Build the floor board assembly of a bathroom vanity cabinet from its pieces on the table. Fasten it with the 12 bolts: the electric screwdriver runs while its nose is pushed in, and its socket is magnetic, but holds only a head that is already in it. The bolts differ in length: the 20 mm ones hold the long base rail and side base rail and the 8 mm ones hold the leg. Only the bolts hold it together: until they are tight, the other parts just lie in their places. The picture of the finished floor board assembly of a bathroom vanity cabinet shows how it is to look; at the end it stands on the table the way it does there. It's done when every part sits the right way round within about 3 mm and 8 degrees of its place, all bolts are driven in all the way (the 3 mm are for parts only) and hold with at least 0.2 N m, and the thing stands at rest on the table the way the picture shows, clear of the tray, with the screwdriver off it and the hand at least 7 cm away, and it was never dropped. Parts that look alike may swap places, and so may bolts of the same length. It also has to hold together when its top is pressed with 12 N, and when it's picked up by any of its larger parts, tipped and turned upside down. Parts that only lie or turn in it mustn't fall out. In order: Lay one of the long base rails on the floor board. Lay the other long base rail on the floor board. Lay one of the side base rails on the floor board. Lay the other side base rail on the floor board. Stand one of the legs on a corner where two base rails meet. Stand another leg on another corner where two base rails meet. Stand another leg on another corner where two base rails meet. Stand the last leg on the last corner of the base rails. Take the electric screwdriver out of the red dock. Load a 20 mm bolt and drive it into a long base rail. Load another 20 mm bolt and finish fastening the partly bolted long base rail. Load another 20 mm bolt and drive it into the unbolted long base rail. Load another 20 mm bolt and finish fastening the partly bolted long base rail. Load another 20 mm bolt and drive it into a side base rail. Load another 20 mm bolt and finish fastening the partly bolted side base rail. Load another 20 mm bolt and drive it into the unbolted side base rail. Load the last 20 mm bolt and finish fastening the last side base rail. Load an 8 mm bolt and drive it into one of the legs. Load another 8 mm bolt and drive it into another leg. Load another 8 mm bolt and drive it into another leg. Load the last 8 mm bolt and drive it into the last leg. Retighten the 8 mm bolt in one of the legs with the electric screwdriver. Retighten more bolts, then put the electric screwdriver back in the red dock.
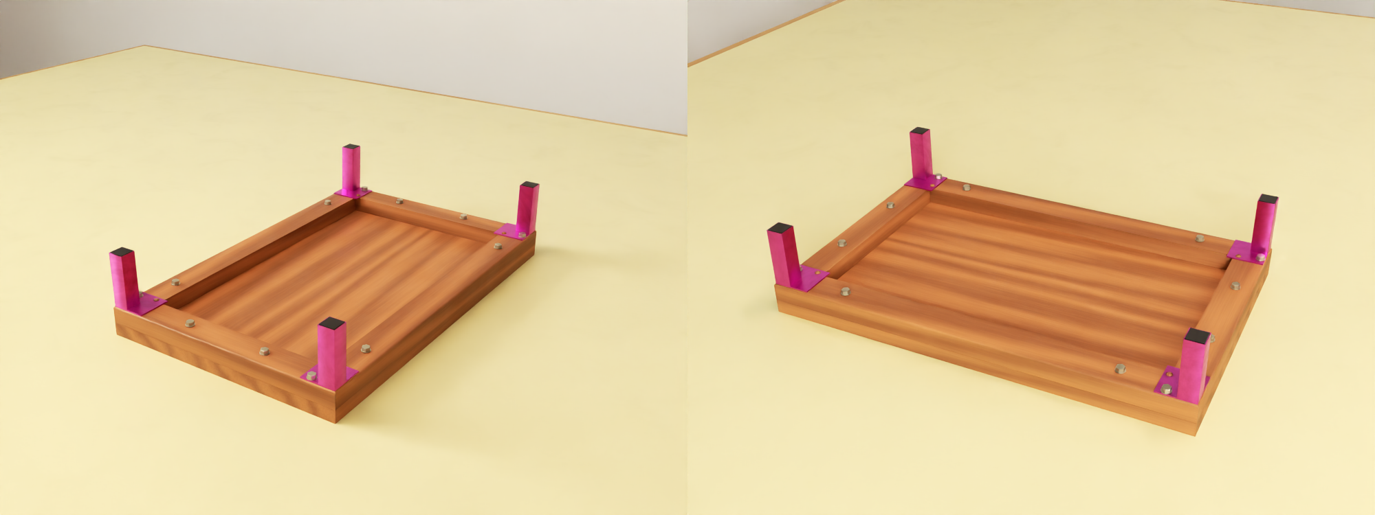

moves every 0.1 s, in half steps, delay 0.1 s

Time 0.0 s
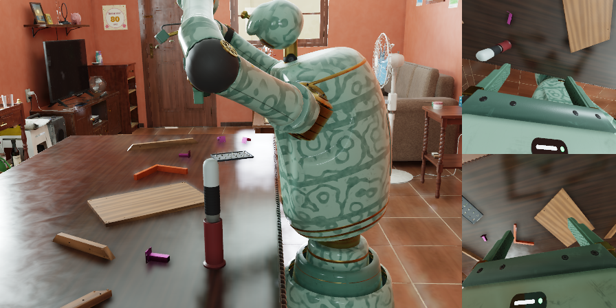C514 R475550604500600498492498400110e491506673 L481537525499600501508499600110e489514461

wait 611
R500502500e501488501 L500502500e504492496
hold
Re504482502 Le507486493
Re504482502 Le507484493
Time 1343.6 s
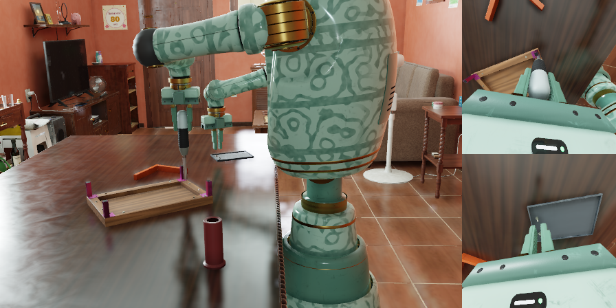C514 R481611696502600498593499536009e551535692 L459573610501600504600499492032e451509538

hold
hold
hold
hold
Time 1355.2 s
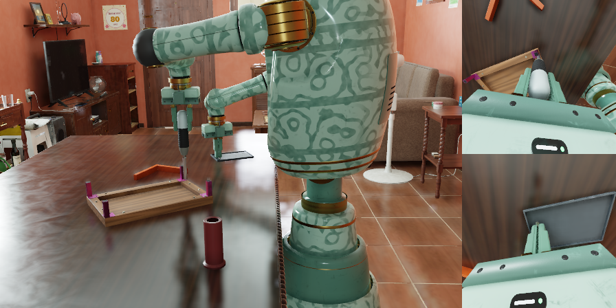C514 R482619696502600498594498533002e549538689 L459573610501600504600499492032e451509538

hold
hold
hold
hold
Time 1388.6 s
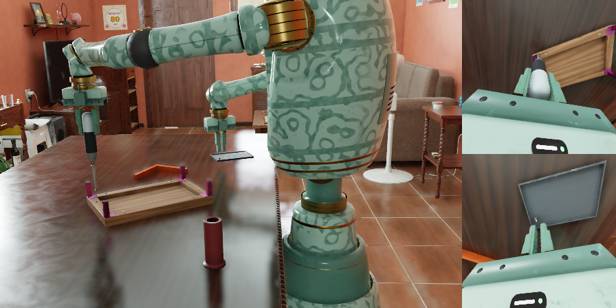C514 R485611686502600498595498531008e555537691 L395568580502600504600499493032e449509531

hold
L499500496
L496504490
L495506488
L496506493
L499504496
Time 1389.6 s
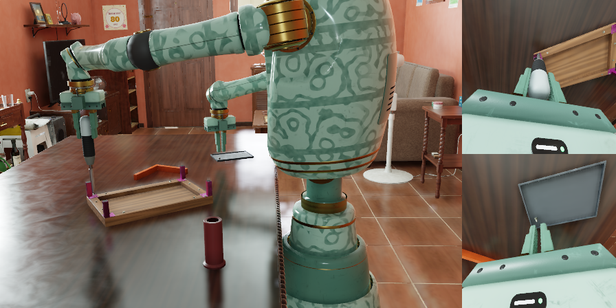C514 R485611686502600498595498531008e555537691 L394570578501600504600499493032e449510531

hold
hold
hold
hold
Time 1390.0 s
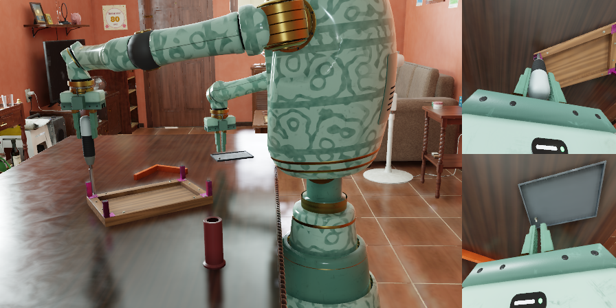C514 R485611686502600498595498531008e555537691 L394570578501600504600499492032e449510532

hold
hold
hold
hold
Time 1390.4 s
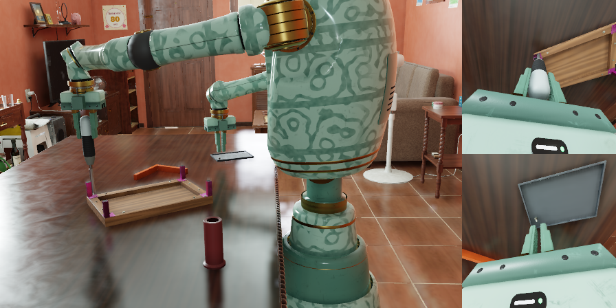C514 R485611686502600498595498531008e555537691 L394570578501600504600499492032e449510532

hold
hold
hold
L503500500
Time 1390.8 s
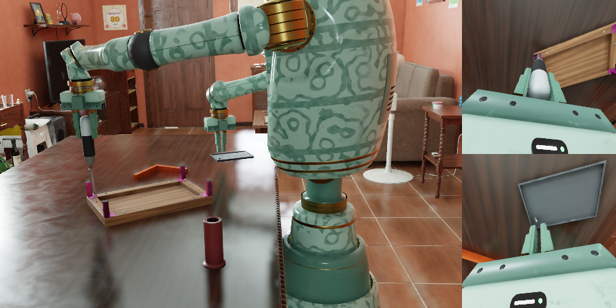C514 R485611686502600498595498531008e555537691 L394570578501600504600499492032e449510532

L503496500
hold
hold
L500498500
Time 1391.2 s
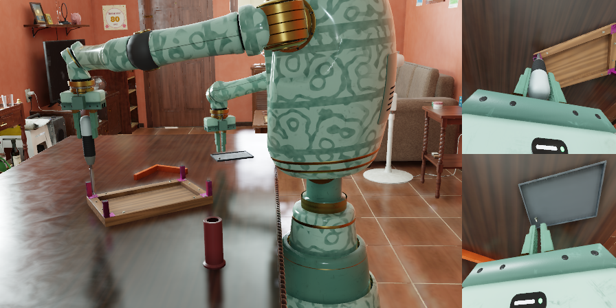C514 R485611686502600498595498531008e555537691 L394570579502600504600499493032e449510531

hold
L500496497
L502496496
hold
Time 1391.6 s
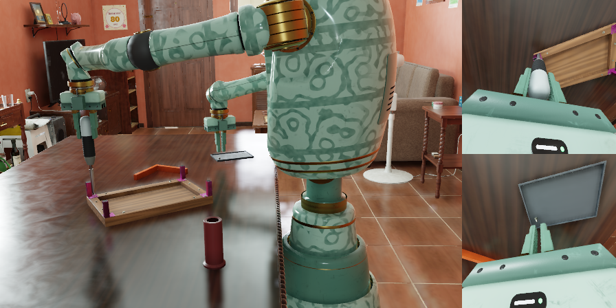C514 R485611686502600498595498531008e555537691 L394570578502600504600499493032e449510531

L503498500
L503498503
L503500503
hold
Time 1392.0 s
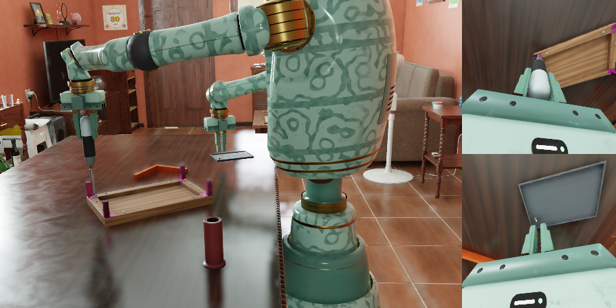C514 R485611686502600498595498531008e555537691 L394570578502600505600499493032e449510531

L500500500
hold
L501498499
hold
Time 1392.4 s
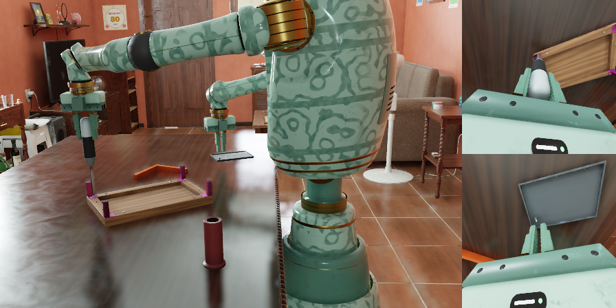C514 R485611686502600498595498531008e555537691 L394571579502600504600499492032e450510532

hold
hold
hold
hold
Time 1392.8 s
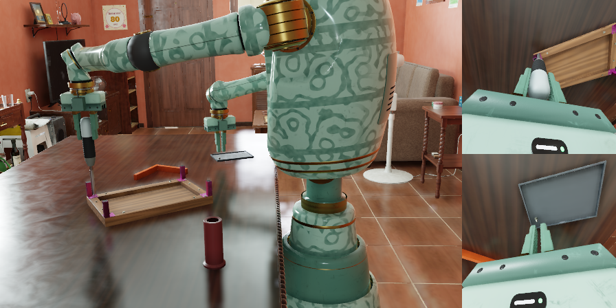C514 R485611686502600498595498531008e555537691 L394571578502600504600499493032e449510531

hold
hold
hold
hold
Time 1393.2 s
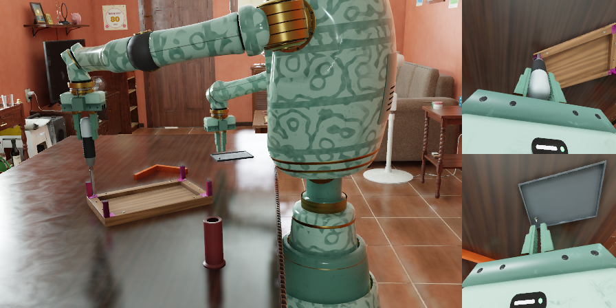C514 R485611686502600498595498531008e555537691 L394571578502600504600499493032e449510531

hold
L500502500
L500508500
L503512500
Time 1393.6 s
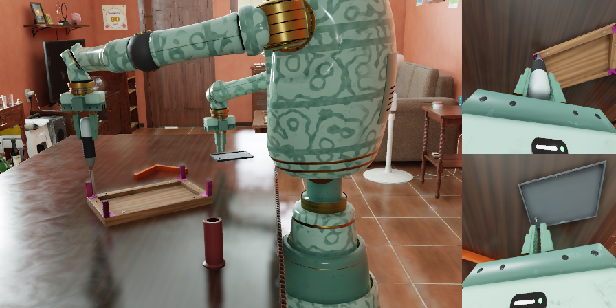C514 R485611686502600498595498531008e555537691 L394571578502600504600499492032e450510532

L503514500
hold
hold
hold
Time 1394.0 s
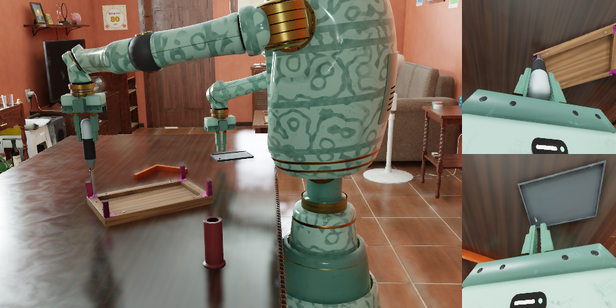C514 R485611686502600498595498531008e555537691 L394572579501600504600499493032e450511532

hold
hold
hold
Le504516502
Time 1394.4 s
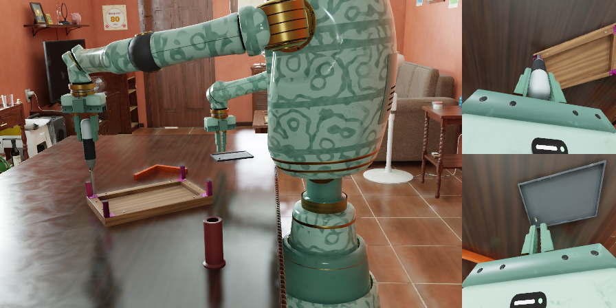C514 R485611686502600498595498531008e555537691 L394572579501600504600499493032e450511532

L500510500
hold
hold
hold
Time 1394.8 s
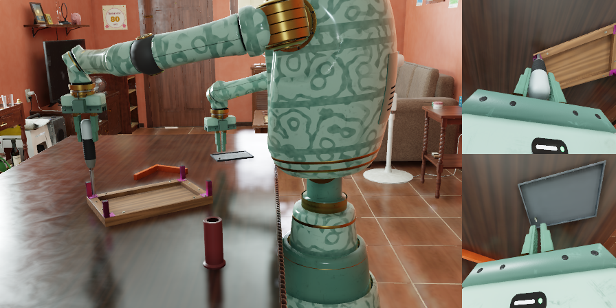C514 R485611686502600498595498531008e555537691 L394572579501600504600499493032e450512533

L501510499
hold
hold
L500512500
